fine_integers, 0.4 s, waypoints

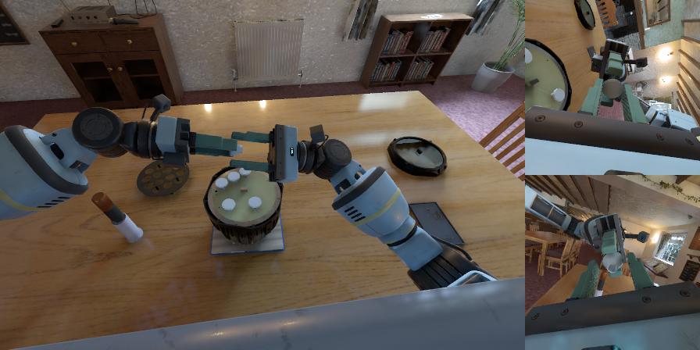R 475 0 331, -1 97 26, 87 -12 48, 46. L 474 15 338, 0 -97 -26, -50 -22 84, 31. Base. Camera 146 -9 629, 65 -8 -75, -12 -99 0
47544,41,33099,-7662,-13401,-17363,4564,47449,1509,33751,17838,-4786,3670,3061,0,0,0

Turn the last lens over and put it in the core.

47507,-3129,32502,-7689,-13420,-17353,4564,47430,2285,33390,18471,-5013,3554,7,8,-6,0
